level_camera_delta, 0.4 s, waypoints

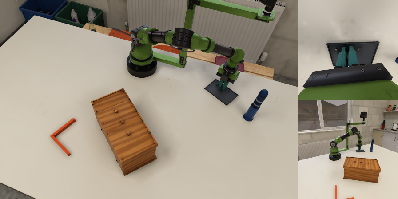R 393 998 793, -4 100 -6, 78 0 -62, 10. Camera 1014, 1 82 58, 100 -1 0

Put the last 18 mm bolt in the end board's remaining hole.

R500501500500501500490
